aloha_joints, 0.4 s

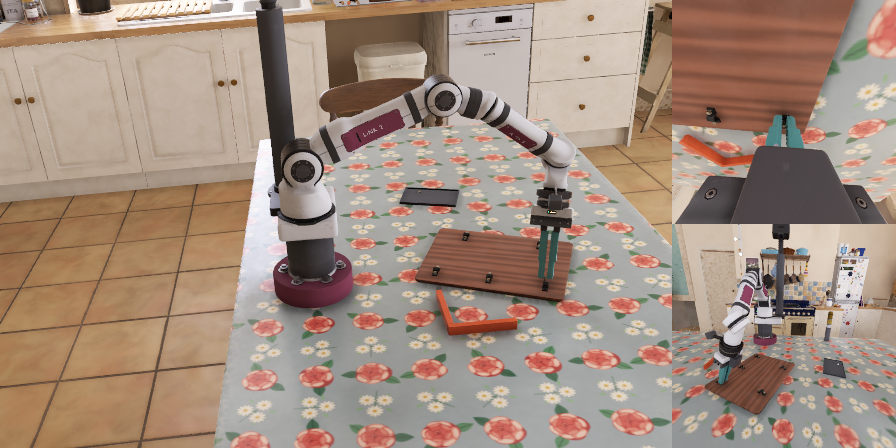R joints -2 62 65 -44 76 -75, 483 -68 32, -15 -35 -92, 92 -38 0, 6. Camera 45 -1306 819, 1 89 -46, 100 -4 -7
[-0.035, 1.088, 1.135, -0.774, 1.331, -1.302, 0.08]

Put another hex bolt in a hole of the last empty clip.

[-0.035, 1.095, 1.125, -0.775, 1.334, -1.304, 0.00]
